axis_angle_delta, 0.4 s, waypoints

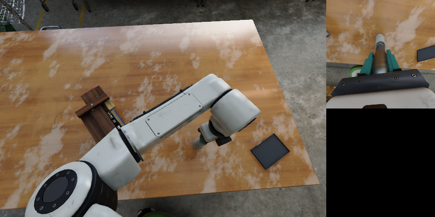R 650 99 172, -3 -4 -100, 66 -75 1, 35. Base. Head 20 68. Camera 496 215 704, 35 13 -93, 34 -94 0

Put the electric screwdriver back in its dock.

position: -0.1 0.0 -0.3; rotation: -0.88 0.40 0.24 0.1; gripper: 0.1
